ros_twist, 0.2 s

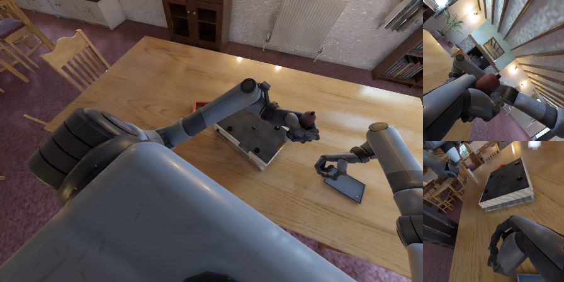R 474 -251 71, -88 -7 -47, 13 91 -39, 0, tips 18 38 107, 24 50 109, 6 44 68, -13 42 60. L 389 -79 308, -77 -64 2, -64 77 -1, 0, tips 38 -58 105, 24 -37 71, 6 -36 70, -12 -32 65. Base. Head 35 62. Camera 103 37 650, 38 27 -88, 57 -82 0

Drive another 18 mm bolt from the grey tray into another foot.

right_twist: {linear: {x: -0.023, y: 0.070, z: 0.017}, angular: {x: -0.02, y: 0.55, z: -1.06}}
right_gripper: {position: 0.000}
right_thumb: {thumb_x: 0.000, thumb_y: 0.000, thumb_z: 0.000}
right_index: {index_x: 0.000, index_y: 0.000, index_z: 0.000}
right_middle: {middle_x: 0.000, middle_y: 0.000, middle_z: 0.000}
right_ring: {ring_x: 0.000, ring_y: 0.000, ring_z: 0.000}
left_twist: {linear: {x: 0.000, y: 0.000, z: 0.000}, angular: {x: 0.00, y: 0.00, z: 0.00}}
left_gripper: {position: 0.000}
left_thumb: {thumb_x: 0.000, thumb_y: 0.000, thumb_z: 0.000}
left_index: {index_x: 0.000, index_y: 0.000, index_z: 0.000}
left_middle: {middle_x: 0.000, middle_y: 0.000, middle_z: 0.000}
left_ring: {ring_x: 0.000, ring_y: 0.000, ring_z: 0.000}
cmd_vel: {linear: {x: 0.000, y: 0.000}, angular: {z: 0.00}}
head: {pan: 0.00, tilt: 0.00}
